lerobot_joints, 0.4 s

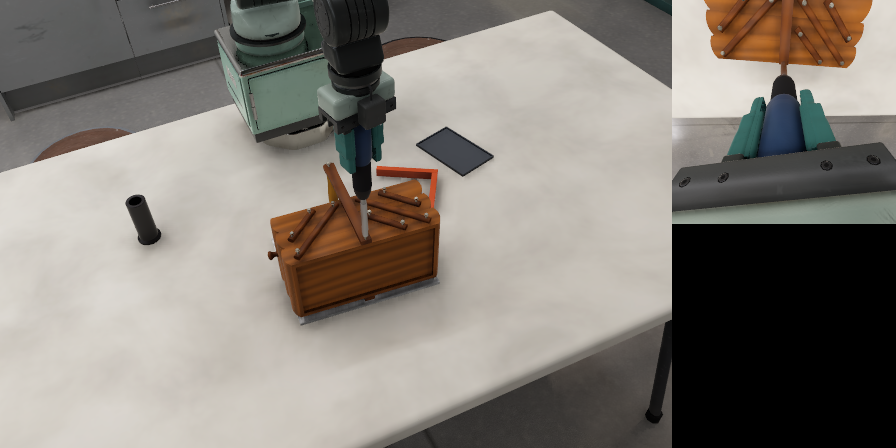R joints 9 38 9 74 -6 68 -9, 568 -66 335, 1 0 -100, -17 99 0, 34. Camera 1240 -337 920, -67 22 -70, 39 92 -8
{"j1.pos": 8.7, "j2.pos": 38.0, "j3.pos": 8.6, "j4.pos": 74.4, "j5.pos": -5.9, "j6.pos": 67.7, "j7.pos": -9.4, "grip.pos": 36}

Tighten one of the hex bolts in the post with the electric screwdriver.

{"j1.pos": 10.8, "j2.pos": 38.3, "j3.pos": 12.1, "j4.pos": 74.5, "j5.pos": -8.2, "j6.pos": 67.8, "j7.pos": -24.0, "grip.pos": 0}
